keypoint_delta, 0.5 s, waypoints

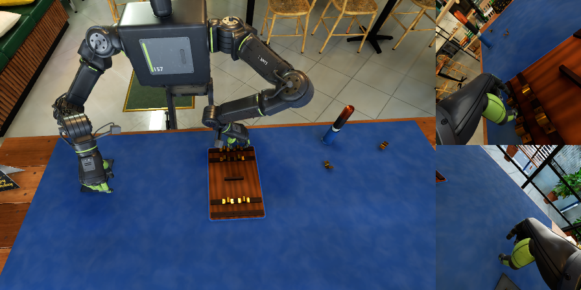R -387 691 289, 0 100 0, 22 0 -98, 23, tips 16 20 124, 15 74 126, 7 43 74, -10 40 66, -21 39 59. L 68 795 493, 0 100 1, -100 0 -6, 22, tips 15 -21 124, 15 -73 125, 7 -43 72, -10 -41 63, -22 -40 55. Base. Camera 824, -2 85 53, 100 2 0

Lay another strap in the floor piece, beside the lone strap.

R500500500501500495499500504t500500500i500500500m500500500r500500500l501500499 L500496500495500500504500500t500500500i500500500m500499502r500501503l500500503 B500500500
